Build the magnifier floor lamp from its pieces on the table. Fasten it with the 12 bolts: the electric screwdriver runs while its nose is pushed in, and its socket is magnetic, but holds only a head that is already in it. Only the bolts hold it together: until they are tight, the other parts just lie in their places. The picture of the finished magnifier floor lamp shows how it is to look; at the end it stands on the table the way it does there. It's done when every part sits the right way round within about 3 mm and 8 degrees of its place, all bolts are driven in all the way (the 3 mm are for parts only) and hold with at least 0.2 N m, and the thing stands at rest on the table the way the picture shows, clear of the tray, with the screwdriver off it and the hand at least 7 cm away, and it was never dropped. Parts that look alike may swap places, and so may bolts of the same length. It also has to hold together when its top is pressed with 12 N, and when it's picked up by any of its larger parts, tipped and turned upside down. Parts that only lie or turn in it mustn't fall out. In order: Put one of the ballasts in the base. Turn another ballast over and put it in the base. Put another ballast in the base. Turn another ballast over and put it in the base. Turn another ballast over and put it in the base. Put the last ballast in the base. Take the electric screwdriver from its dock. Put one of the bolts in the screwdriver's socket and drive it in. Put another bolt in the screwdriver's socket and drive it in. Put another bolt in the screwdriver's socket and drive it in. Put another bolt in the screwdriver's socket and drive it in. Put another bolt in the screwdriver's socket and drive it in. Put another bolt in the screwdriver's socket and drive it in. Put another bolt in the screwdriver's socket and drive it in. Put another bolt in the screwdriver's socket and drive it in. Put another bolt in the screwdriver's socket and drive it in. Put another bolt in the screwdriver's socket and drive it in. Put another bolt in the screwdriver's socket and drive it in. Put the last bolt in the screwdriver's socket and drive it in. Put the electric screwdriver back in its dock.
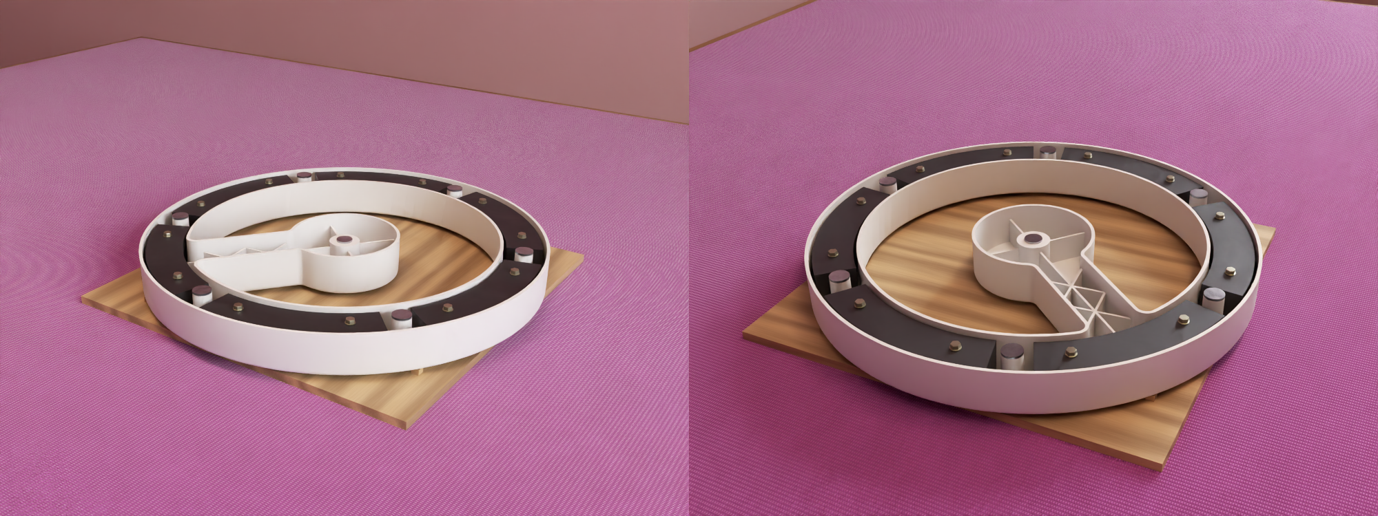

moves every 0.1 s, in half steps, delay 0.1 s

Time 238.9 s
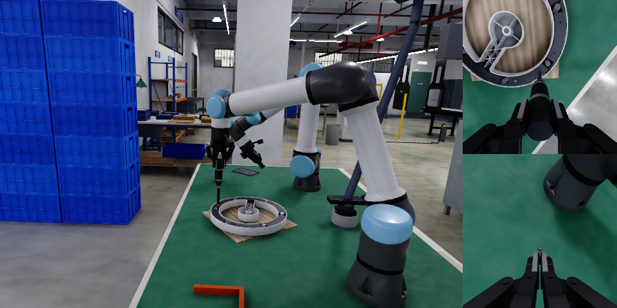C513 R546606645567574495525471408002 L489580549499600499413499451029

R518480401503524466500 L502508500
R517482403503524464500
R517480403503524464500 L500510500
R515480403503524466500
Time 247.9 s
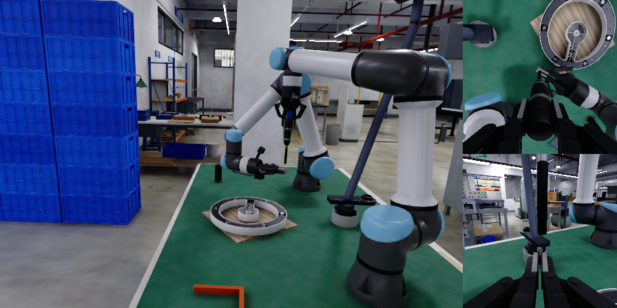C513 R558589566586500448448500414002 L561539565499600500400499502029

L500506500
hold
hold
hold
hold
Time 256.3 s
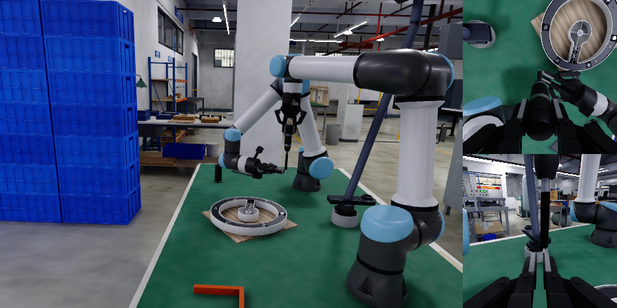C513 R555590571587504451451496413008 L560544563499600501400499502029

R476518584493476531500 L458514458
R478524598492474537500 L437522446
R480524605490472539500 L423526440500500502500
R480524607490470539500 L415528440
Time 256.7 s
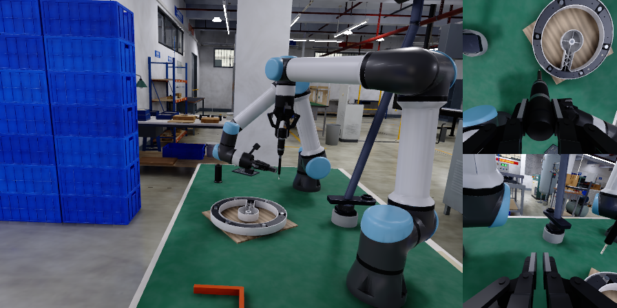C513 R550594591591524466470480407008 L548549552499600501400499502029

R478522602492468539500 L415526442
R478522606492468541500 L413528441
R475522610492468541500 L413526441
R476522608494470542500 L415526440
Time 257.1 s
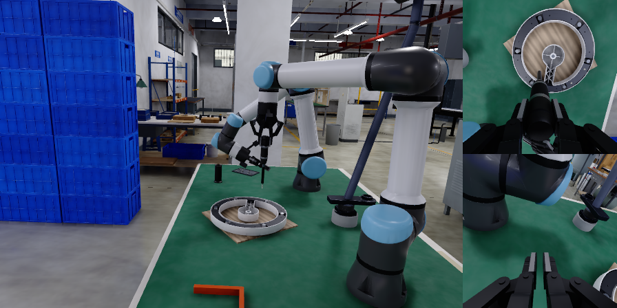C513 R545599614586548482497469405008 L529555540499600501400499502029

R478520604494470542500 L413526439
R478522602492468541500 L415526440
R478526604492468541500 L417526442
R476530606494468542500 L417528444
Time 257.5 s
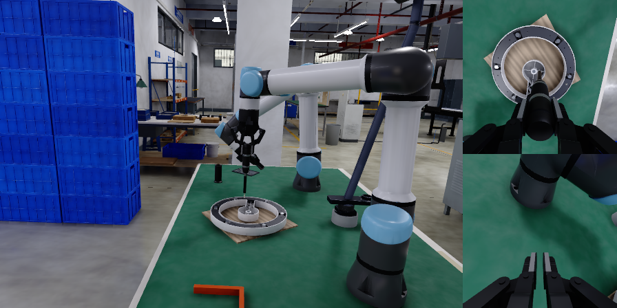C513 R540604637570571494527466410008 L510561527499600501400499502029

R476532604494470540500 L419528448
R474530604494470540500 L428530453
R470526606494470542500 L440534460
R472522606494470542500 L460536474
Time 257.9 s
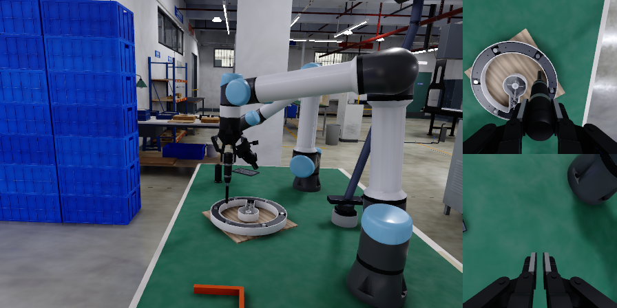C513 R534611660547588501554472420008 L495568516499600501400499502029

R478520606494470542500 L479530488
R480522605494470542500 L494520497
R478526600494470542500 L502510500
R478530586494472540500
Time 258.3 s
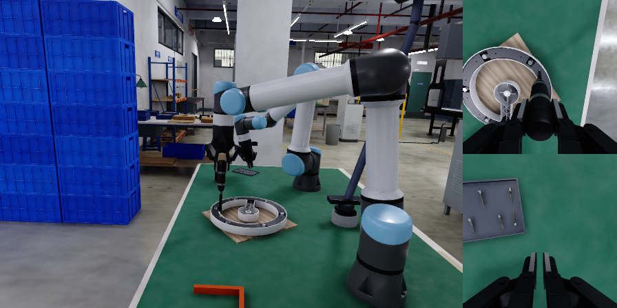C513 R530616682519598502575487435008 L492573515498600500400498502029

R482532567495476534500
R490532543498484524500 L500498500
R498526520501490514500
R499518506501494508500
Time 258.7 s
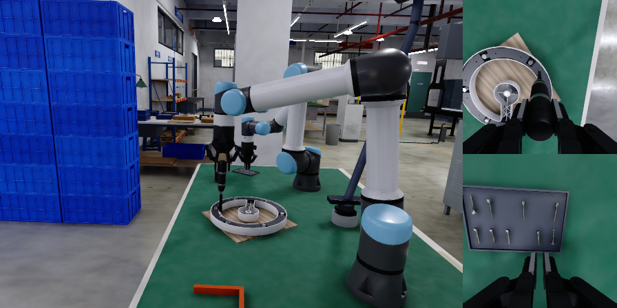C513 R527622692502600500584498446008 L492573515498600500400498502029

hold
R500504498500500502500
hold
hold
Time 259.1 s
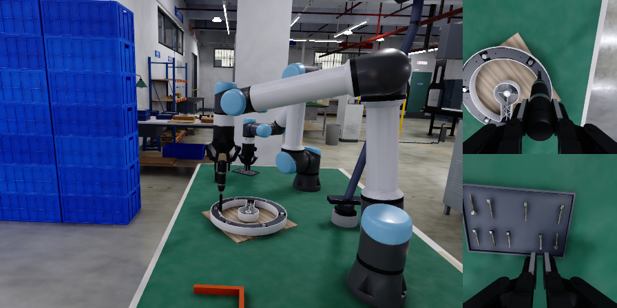C513 R527623692500600500584500446008 L492573515498600500400498502029

hold
hold
hold
hold
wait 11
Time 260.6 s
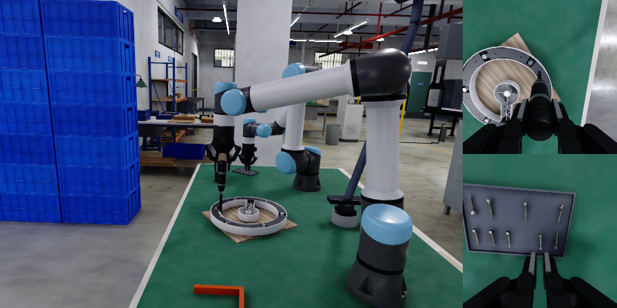C513 R527623692500600500584500446008 L492573515498600500400498502029

hold
hold
hold
hold
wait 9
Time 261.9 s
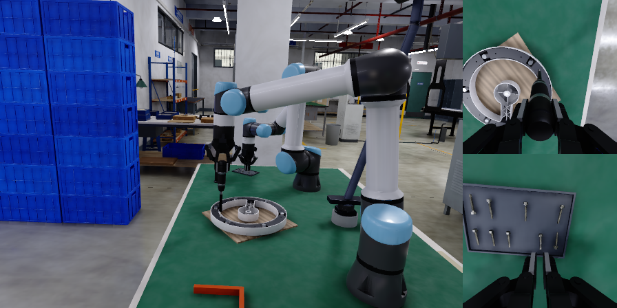C513 R527623692500600500584500446008 L492573515498600500400498502029

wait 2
L500500500
R502502502 L502502500
R502506504 L504504500
R504510504 L504506500
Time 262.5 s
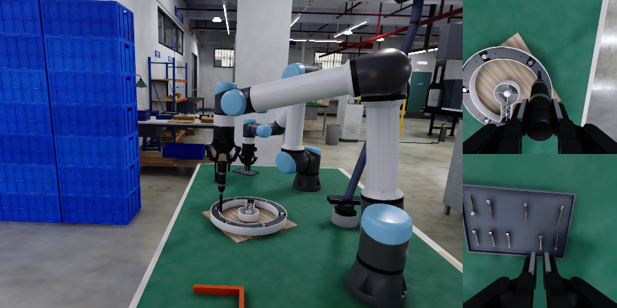C513 R528624693500600500584500446008 L493574515498600500400498502029

R504510504 L504508500
R506508505 L502508500
R506508505 L500506500
R504510504 L500506500
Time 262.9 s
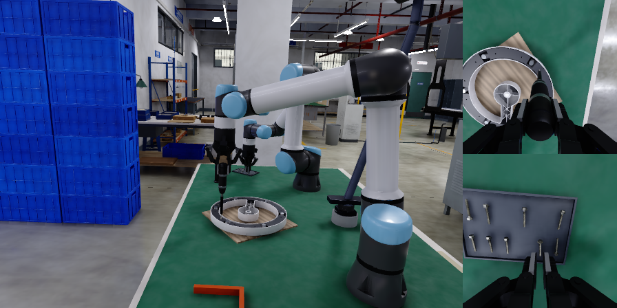C513 R529626694500600500584500446008 L493575515498600500400498502029

R502512504 L500506500
R502512502 L500506500
R502508500 L500506500
R500506500
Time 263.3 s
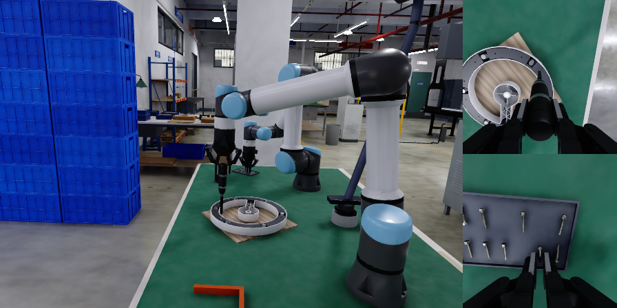C513 R529628694500600500584500446008 L493576515498600500400498502029

R500504500
R500504500
hold
hold
